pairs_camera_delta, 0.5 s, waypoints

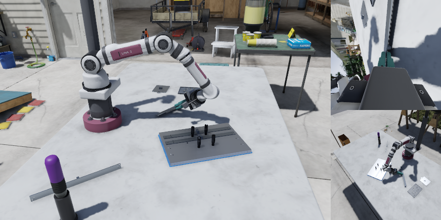R 61 -19 1271, -54 23 81, 41 91 0, 3. Camera 1355, -3 -89 -46

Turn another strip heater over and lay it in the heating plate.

position x=+0 y=+1 z=+0 rotation rx=-0.2 ry=+0.0 rz=-0.2 grip=-3
